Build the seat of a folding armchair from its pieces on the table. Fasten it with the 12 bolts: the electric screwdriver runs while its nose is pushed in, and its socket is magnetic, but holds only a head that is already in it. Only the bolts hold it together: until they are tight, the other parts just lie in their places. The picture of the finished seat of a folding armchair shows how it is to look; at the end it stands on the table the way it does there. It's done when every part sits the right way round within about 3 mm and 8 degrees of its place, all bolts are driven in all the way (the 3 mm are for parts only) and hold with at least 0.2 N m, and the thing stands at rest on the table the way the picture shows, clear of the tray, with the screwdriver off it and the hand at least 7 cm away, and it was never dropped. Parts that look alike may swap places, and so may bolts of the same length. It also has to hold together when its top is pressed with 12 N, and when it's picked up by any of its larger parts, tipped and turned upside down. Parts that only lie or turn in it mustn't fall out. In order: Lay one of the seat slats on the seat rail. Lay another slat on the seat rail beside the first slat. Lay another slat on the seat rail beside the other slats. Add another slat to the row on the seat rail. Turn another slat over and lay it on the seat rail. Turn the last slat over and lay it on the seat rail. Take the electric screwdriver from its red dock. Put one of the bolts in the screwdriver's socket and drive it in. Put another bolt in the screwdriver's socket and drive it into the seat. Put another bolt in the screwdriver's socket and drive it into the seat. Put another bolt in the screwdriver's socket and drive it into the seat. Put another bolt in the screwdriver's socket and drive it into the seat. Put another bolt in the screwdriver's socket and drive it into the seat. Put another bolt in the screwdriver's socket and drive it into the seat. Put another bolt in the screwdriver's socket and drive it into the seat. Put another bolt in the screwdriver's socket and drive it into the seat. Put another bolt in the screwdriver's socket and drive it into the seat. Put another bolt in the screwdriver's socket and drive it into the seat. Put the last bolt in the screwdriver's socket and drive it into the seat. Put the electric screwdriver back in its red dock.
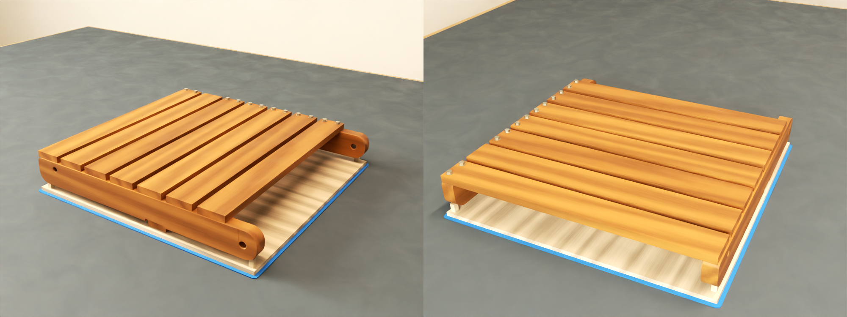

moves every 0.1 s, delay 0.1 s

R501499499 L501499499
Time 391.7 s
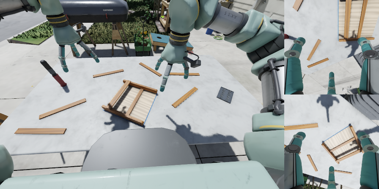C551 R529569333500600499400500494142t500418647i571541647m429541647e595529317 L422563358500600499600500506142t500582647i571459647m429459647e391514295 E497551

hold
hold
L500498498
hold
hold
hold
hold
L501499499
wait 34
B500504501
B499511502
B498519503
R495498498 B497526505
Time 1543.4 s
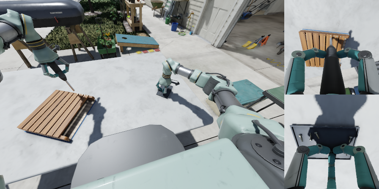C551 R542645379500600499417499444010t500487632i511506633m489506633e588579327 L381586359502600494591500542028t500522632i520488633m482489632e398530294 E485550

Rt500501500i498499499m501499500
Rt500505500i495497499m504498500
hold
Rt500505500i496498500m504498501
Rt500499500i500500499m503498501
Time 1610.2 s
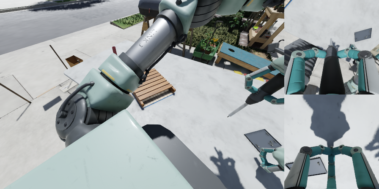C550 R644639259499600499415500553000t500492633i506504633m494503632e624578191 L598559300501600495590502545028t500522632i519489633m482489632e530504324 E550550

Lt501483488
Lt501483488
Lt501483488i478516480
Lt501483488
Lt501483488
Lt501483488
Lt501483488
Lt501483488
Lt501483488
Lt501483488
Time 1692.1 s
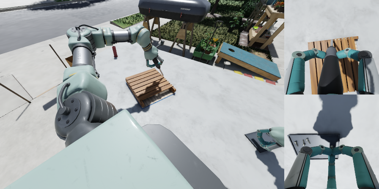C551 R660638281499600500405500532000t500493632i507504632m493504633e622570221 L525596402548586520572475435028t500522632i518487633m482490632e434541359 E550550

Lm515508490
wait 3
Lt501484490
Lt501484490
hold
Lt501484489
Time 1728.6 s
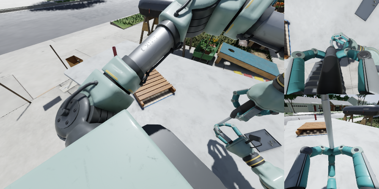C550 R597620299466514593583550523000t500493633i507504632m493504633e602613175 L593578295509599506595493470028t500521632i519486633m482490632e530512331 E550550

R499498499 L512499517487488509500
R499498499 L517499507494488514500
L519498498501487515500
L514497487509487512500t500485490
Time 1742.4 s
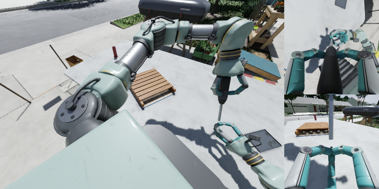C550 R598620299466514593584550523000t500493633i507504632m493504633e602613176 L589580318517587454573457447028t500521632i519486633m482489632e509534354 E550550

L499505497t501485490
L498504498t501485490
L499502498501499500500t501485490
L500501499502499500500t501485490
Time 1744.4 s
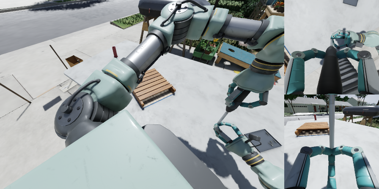C550 R598620299466513593583550523000t500493633i507504632m493504633e602613176 L594579305506599484577485438028t500521632i519486633m482489632e524521341 E550550

L500498493505500502500i479515483
L499498496t501485491
L498498499501500500500
Lt501485490
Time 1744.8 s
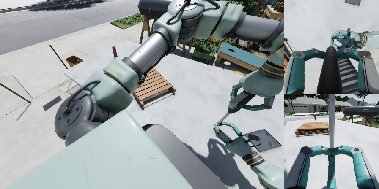C550 R598620299466513593583550523000t500493633i507504632m493504633e602613176 L595579302504599490577491437028t500521632i519486633m482490632e528518336 E550550

Lt501485490
Lt501485490
Lt501485490i479515482
Lt501485490
Lt501485490
L499499500t501485490
L504499499500497504500t501485490
L509498498501495509500t501485490
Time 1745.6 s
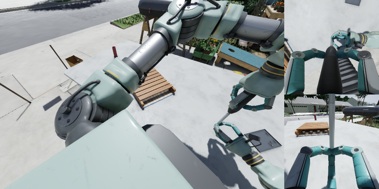C550 R598620299466513593584550523000t500493633i507504632m493504633e602613176 L595579302504599490577491437028t500521632i519486633m482490632e528518336 E550550

L513498494503492511500t501485490
L513498490507491511500t501485490
L508498485511489507500t501485490
L501498482515489502500t501485490i479515483
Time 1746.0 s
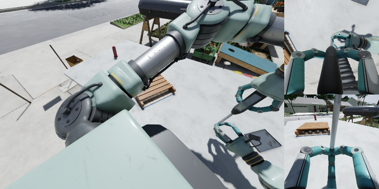C550 R598620299466513593583550523000t500493633i507504632m493504633e601613176 L600579300491599495584505446028t500521632i519486633m482490632e537517325 E550550

L491498483514488495500t501485490
L483499487511488489500t501485490i479515482
L478498496504487485500t501485490
L478498505497487485500t501485490
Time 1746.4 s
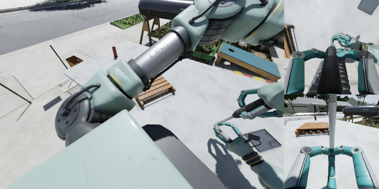C550 R598620300466513593583550523000t500493633i507504632m493504633e601613176 L597579295498599511592507461028t500521632i519486633m482490632e538513320 E550550

Ri495496495 L484498513490487489500t501485490
L492499518485487495500t501485490
L502499518485487503500t501485490
L510499514488488509500t501485490
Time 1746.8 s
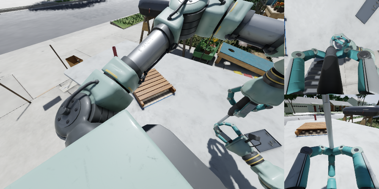C550 R598620300466514593584550523000t500493633i507504632m493504633e602613176 L593579299509600499597491478028t500521632i519486633m482490632e528515334 E550550

L517498506495488514500t501485490
L519498497501488515500t501485490
L515498487509488512500t501485490i478515481
L507498481514487507500t501485490
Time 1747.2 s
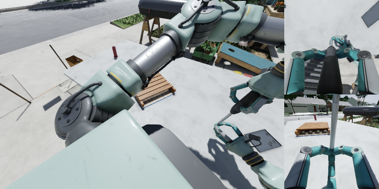C550 R598620299466513593583550523000t500493633i507504632m493504633e602613176 L599579301493599493600507494028t500521632i519486633m482490632e535518328 E550550

L496498480515487499500t501485490
L486498484513487491500t501485490
L479498493507488486500t501485490i479516481
L478498502500488485500t501485490
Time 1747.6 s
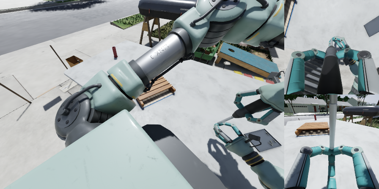C550 R597620300466513593583550523000t500493633i507504632m493504633e601613176 L598579295495599510599503512028t500521632i519486633m482490632e539514320 E550550

L482499511492487488500t501485490
L489499516487487492500t501485490
Rt500503499i494496494m506496496 L500499515488487501500t501485490i479516482
Ri494496495m505497496 L510498510492487508500t501485490
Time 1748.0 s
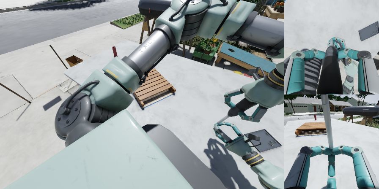C550 R598620300466514593584550523000t500493633i507504632m493504633e602613176 L594579298509600500595492529028t500521632i519486633m482490632e529515333 E550550

L511497500498488509500t501485490
Rt500502499 L507497494503490506500t501485490
L501496494505493503500t501485490
L498494498t501485490
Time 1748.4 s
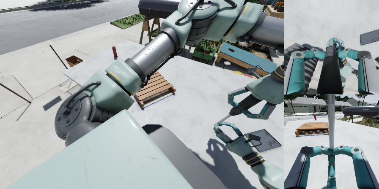C550 R598620299466513593583550523000t500493633i507504633m493504633e601613176 L597579298499600499590501543028t500521632i519486633m482490632e533516330 E550550

L498493500t501485490
L498493501t501485490i478516481m517508488
Lt501485490i479516481
Lt501485490i479516482
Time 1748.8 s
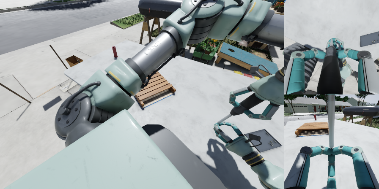C550 R598620299466513593584550523000t500493633i507504633m493504633e602613176 L597578298498600501589501545028t500521632i519486633m482490632e534515327 E550550

Lt501485490
Lt501485490
Lt501485490
L498497500t501485490i480516482
Lt501485490
Lt501485490
Lt501485490
Lt501485490
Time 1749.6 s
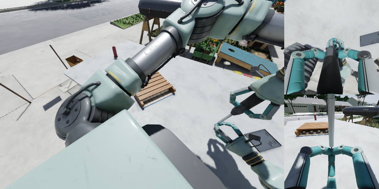C550 R598620299466513593584550523000t500493633i507504633m493504633e602613176 L597578298498600501589501545028t500521632i519486633m482490632e534515327 E550550

Lt501485490
Lt501485490
Lt501485490
Lt501485490
Lt501485490
Lt501485490
Lt501485490
Lt501485490
Lt501485490
Lt501485490
Lt501485490
Lt501485490
Ri496497496m504498497 Lt501485490
Rt500501500i498499499m501499499 Lt501485490
Rt500499500i501500500m499500500 Lt501485490
Rt500498500i502501500m498501500 Lt501485490
Rt500496500i503502500m497502500 Lt501485491
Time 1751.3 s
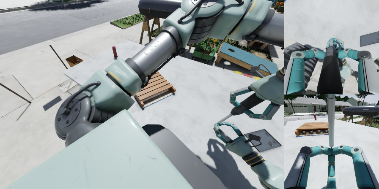C550 R598620299466513593584550523000t500492633i507504633m493504633e602613176 L597578298498600501589501545028t500521632i519486633m482490632e534515327 E550550

Rt500496500i503502500m497502500 Lt501485491
Rt500497500 Li480516483
Lt501485490m517507489
Lt501485490i480515483
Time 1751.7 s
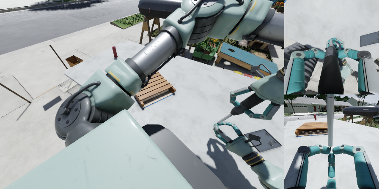C550 R598620299466514593584550523008t500488633i510506633m489506633e602613176 L597578298498600501589501545028t500521633i519486633m482490632e534515327 E550550

Lt501485490i481515484
Lt501485490
L498497500t501485490
L499495500t501485490m516508489
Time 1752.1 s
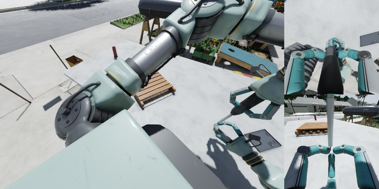C550 R598620299466513593584550523009t500487633i511506633m489506633e602613176 L597578298498600501589501545028t500521633i519487633m483490632e534515327 E550550

L499492500t501485490
L498489500t501485490
L497485500t501485490
L495483504500501499500t501485490
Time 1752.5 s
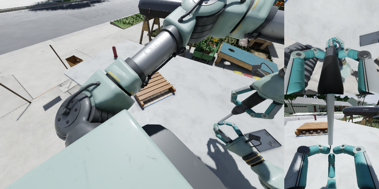C550 R598620299466513593584550523009t500487633i511506633m489506633e602613176 L597576298498600501589501545028t500521633i519487633m482490632e534514327 E550550

L487488517500505497500t501485490
L476495531501509496500t501485490
L468501542502513495500t501485490
L465503547503514494500t501485490
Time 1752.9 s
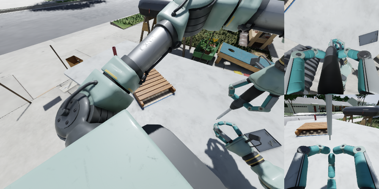C550 R598620300466513593583550523009t500487633i511506633m489506633e601613176 L593572304501600501592498540028t500521633i519487633m482490632e528511332 E550550

L465505547503515494500t501485490
L465506546504515494500t501485490
L464506545504515495500t501485490
L463505545505514495500t501485490
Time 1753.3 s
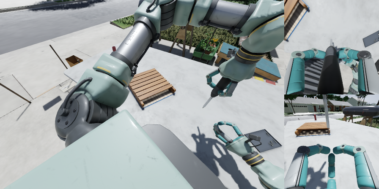C550 R598620299466514593584550523009t500487633i511506633m489506633e602613176 L582574319509600504597491523028t500521633i519487633m483490632e510512346 E550550

L464505546505514495500t501485490
L466506546505514495500t501485490
L465508547505514495500t501485490
L463507547505514495500t501485490
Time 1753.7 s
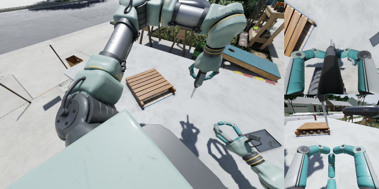C550 R598620299466514593584550523009t500487633i511506633m489506633e602613176 L568578339518598508598482501028t500521633i519487633m483490632e491516356 E550550

L462506547506514495500t501485490
L462504546507514495500t501485490
L461504545507514496500t501485490
L461504546507514496500t501485490
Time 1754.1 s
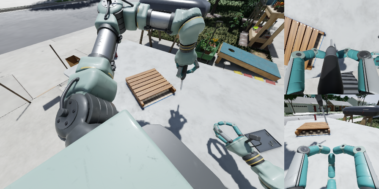C550 R598620299466514593584550523009t500487633i511506633m489506633e602613176 L554581358526596511595476481027t500521632i519487633m483490632e469522362 E550550

L462505545507514496500t501485490
L463506545507514495500t501485490
L464506546508514495500t501485490i480515483
L465506547508513496500t501485490
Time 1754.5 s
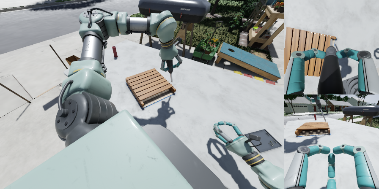C550 R598620299466514593584550523009t500487633i511506633m489506633e602613176 L540584376535593514588473462027t500521632i519487633m483490632e450530362 E550550

L466505547509513496500t501485490i480514484
L467505545509513496500t501485490
L468506541509512496500t501485490
L472507535508511497500t501485490
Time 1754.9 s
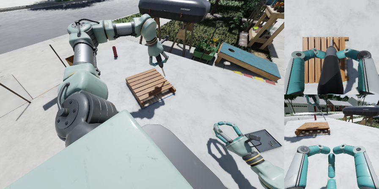C550 R598620299466514593584550523009t500487633i511506633m489506633e602613176 L528587392542589516580473446027t500521632i519487633m482490632e437538359 E550550

L481510522506507498500t501485490
L490512510t501485490
L497510502m515508490
L500506499i480515484
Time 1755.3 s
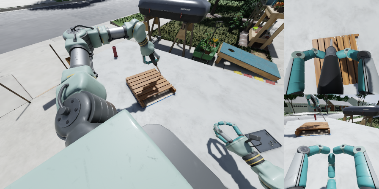C550 R598620299466514593584550523009t500487633i511506633m489506633e603613175 L519592404547586519571475435027t500521632i519486633m482490632e431542358 E550550

L500501498t501485490i480515483
Lt501485490
Lt501485490
Lt501485490
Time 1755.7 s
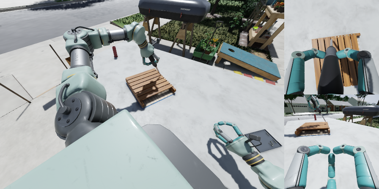C550 R598620299466514593584550523009t500487633i511506633m489506633e602613175 L519594405547586519572475435027t500521632i519486633m482490632e431543358 E550550

Lt501485490
Lt501485490
Lt501485490
Lt501485490
Lt501485490
Lt501485490
Lt501485490
Lt501485490
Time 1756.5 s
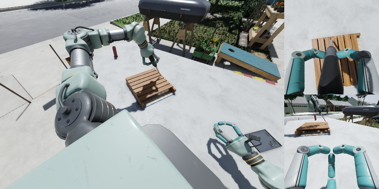C550 R598620299466514593584550523009t500487633i511506633m489506633e602613176 L519594405547586519572475435027t500521632i519486633m482490632e431543358 E550550

Lt501485490
Lt501485490
Lt501485490
Lt501485490
Lt501485490
Lt501485490
Lt501485490
Lt501485490
Lt501485490
Lt501485490i480515484
Lt501485490
Lt501485490
Lt501485490
Lt501485490
Lt501485490
Lt501485490
Lt501485490
Lt501485490
Lt501485490
Lt501485490
Lt501485490
Lt501485490
Lt501485490
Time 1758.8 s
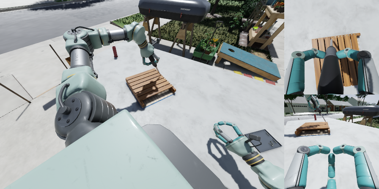C550 R598620299466514593584550523009t500487633i511506633m489506633e602613176 L519594405547586519572475435027t500521632i519486633m482490632e431543358 E550550

Lt501485490
Lt501485490
Lt501485490
Lt501485490
Lt501485490
Lt501485490i481515484
Lt501485490
Lt501485490
Lt501485490i480515484
Lt501485490
Lt501485490
Lt501485490
Lt501485490
Lt501485490i481515484
Lt501485490
Lt501485490
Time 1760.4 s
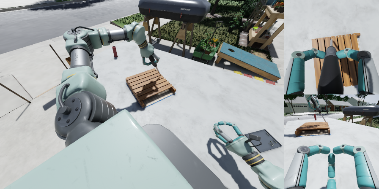C550 R598620299466514593584550523009t500487633i511506633m489506633e602613176 L519594405547586519572475435027t500521632i519486633m482490632e431543358 E550550

Lt501485490i480515484
Lt501485490
Lt501485490
L501498499t501485490i481515484
L502498499t501485490
L503499499t501485490
L503499499t501485490i480515484e506495502
L504500499499501500500t501485490
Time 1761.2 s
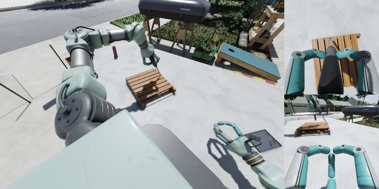C550 R598620299466514593584550523009t500487633i511506633m489506633e602613176 L520594405547586519572475435027t500521632i519486633m482490632e432543358 E550550

L504500499t501485490
L504501499t501485490i481515484
L504500500500500499500t501485490
L504499500t501485490
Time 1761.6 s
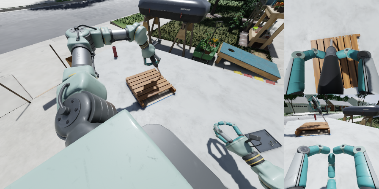C550 R598620299466514593584550523009t500487633i511506633m489506633e602613176 L521596405547586518571475434027t500521632i519486633m482490632e434541359 E550550

L503499499t501485490i480515484
L502499499t501485490
Lt501485490
Lt501485490i481515484
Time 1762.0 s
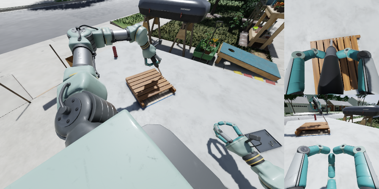C550 R598620299466514593584550523009t500487633i511506633m489506633e602613175 L523596406548586517571474434027t500521632i519486633m482490632e435541359 E550550

L500497498t501485490
Lt501485490
Lt501485490
Lt501485490
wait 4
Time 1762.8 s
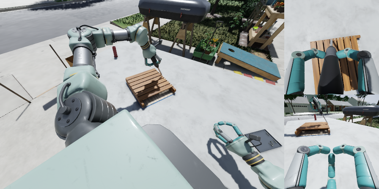C550 R598620299466514593584550523009t500487633i511506633m489506633e602613175 L523597406548586517571474434027t500521632i519486633m482490632e435541359 E550550

Lt501485489
Lt501485489
Li480515484
Lt501485490
Lt501485490i481515484
hold
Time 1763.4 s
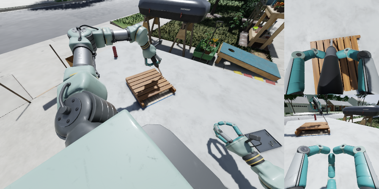C550 R598620299466514593584550523009t500487633i511506633m489506633e602613175 L523597406548586517571474434027t500521632i519486633m482490632e435541359 E550550

hold
hold
hold
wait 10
L499499499
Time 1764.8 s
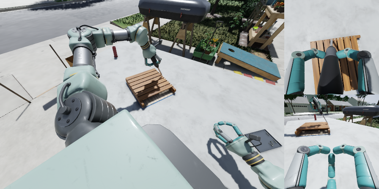C550 R598620299466514593584550523009t500487633i511506633m489506633e602613175 L523597406548586517571474434027t500521632i519486633m482490632e435541359 E550550

hold
L498500498
L499499498t501485489
L499499498t501485489
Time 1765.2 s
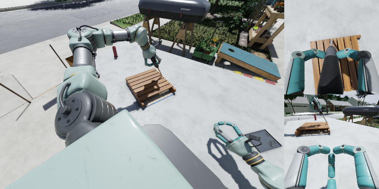C550 R598620299466514593584550523009t500487633i511506633m489506633e602613175 L522597406548586517571474434027t500521632i519486633m482490632e435542359 E550550

hold
L499498497
hold
L500497498500500501500
L504496500499500504500
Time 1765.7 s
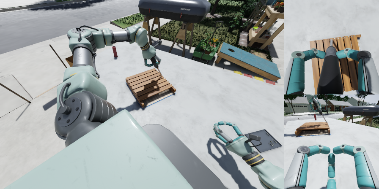C550 R598620299466514593584550523009t500487633i511506633m489506633e602613175 L522598406548586517571474434027t500521632i519486633m482490632e434542359 E550550

L509494502498500507500
L515492503497500511500t501485490
L519490505496500513500t501485490
L522490506495500515500t501485490
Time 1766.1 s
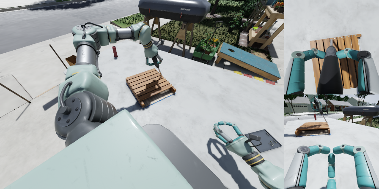C550 R598620299466514593584550523009t500487633i511506633m489506633e603613176 L525597407541590515573478435027t500521632i519486633m482490632e442539361 E550550

L523492507494499517500
L525493507494500518500
L525494508494500517500t501485489
L524495507494500516500
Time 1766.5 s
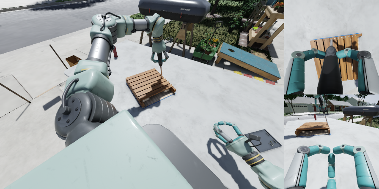C550 R598620299466514593584550523009t500487633i511506633m489506633e602613176 L533594410521597508576489436027t500521632i519486633m482490632e464531364 E550550

L521495506495499514500i480516484
L517495503497500510500t501485490
L509496501t501485489i481515484
L502496499500500502500i481515485
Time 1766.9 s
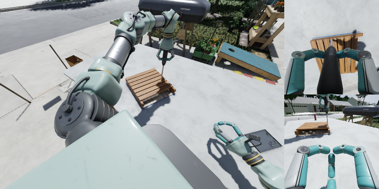C550 R598620299466514593584550523009t500487633i511506633m489506633e602613175 L540593412504600501578497437027t500521632i519486633m482490632e490531361 E550550

Lt501485489
L499498498501500500500t501485490
L499498498t501485490
Lt501485490
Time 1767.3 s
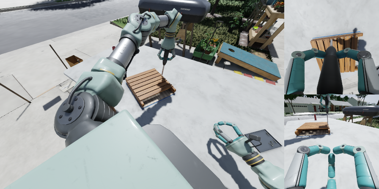C550 R598620299466514593584550523009t500487633i511506633m489506633e602613175 L542593413501600500577499437027t500521632i519487633m483489632e494532360 E550550

Lt501485490
Lt501485490
Lt501485490
Lt501485490
Lt501485490
L499498497
L499499497t501486490m514508491
